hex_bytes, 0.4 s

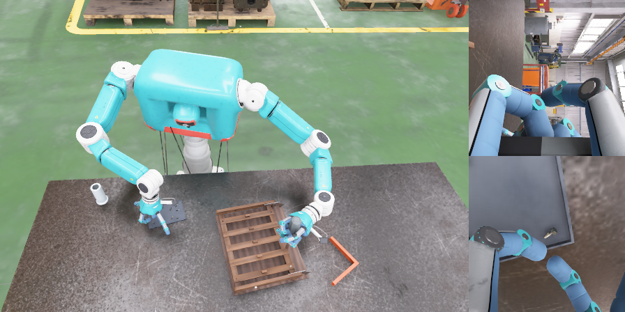R -277 1078 590, -12 98 -13, -64 -17 -75, 6, tips 0 -10 111, 96 0 108, 0 10 111, -94 0 111. L 187 902 427, -76 3 -65, 44 -71 -55, 0, tips 0 3 115, 6 0 78, 0 -11 77, -8 0 77. Base. Camera 1105, 3 76 65, 100 -4 0

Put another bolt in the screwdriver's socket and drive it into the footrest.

800800800800800800F2580080080080080080080080080080080080083D7E27E27D87D87D8F9C8008008007F380080D8007F3800800800800800800800
